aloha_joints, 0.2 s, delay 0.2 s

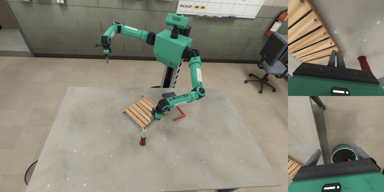R joints 110 68 -102 99 -81 96 -106, 558 -441 252, -1 0 -100, -69 -73 1, 106. L joints 66 37 -59 70 74 -79 -19, 764 272 82, 22 -25 -94, 72 70 -2, 6. Torso joints 567. Base. Camera 1427 586 1127, -58 -37 -73, -60 80 8
[1.153, 0.637, -1.035, 1.220, 1.292, -1.382, -0.334, 0.06, 1.925, 1.182, -1.772, 1.729, -1.419, 1.674, -1.844, 0.96, 0.567, 0.000, 0.000, 0.000]

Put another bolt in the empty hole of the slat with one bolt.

[1.128, 0.595, -1.019, 1.144, 1.312, -1.306, -0.466, 0.00, 1.926, 1.183, -1.772, 1.730, -1.419, 1.674, -1.844, 0.96, 0.567, 0.000, 0.000, 0.000]
